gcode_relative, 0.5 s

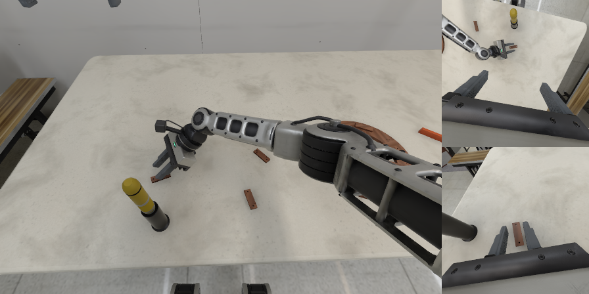R 410 181 44, -28 69 -66, 93 38 0, 32. L 444 209 456, 0 0 -100, 0 100 0, 110. Base. Head 0 53. Camera 114 0 548, 60 0 -80, 0 -100 0

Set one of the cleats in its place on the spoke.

T1 G91 G1 X-1.2 Y2.2 Z-17.3 A-0.1 B-0.1 C0.7 S32.3
